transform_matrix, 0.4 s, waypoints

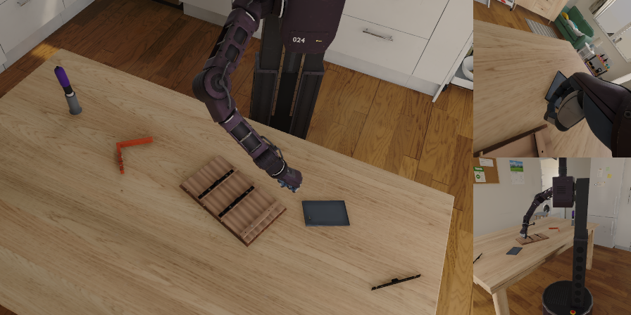R 414 -33 72, 0 0 -100, -2 100 0, 0, tips 15 34 90, 16 45 91, 6 38 53, -8 36 47, -18 35 43. Base. Camera 1189 -269 1208, -62 4 -79, 0 100 6
matrix: -1.000 -0.024 0.005 0.414 -0.024 1.000 0.002 -0.033 -0.005 0.002 -1.000 0.072; gripper: 0.000; thumb: 0.015 0.034 0.090; index: 0.016 0.045 0.091; middle: 0.006 0.038 0.053; ring: -0.008 0.036 0.047; little: -0.018 0.035 0.043
base: 0.000 0.000 0.000

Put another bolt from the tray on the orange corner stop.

matrix: -1.000 -0.024 0.003 0.416 -0.024 1.000 -0.002 -0.029 -0.003 -0.002 -1.000 0.071; thumb: 0.015 0.037 0.089; index: 0.016 0.041 0.089
base: -0.002 -0.003 0.001
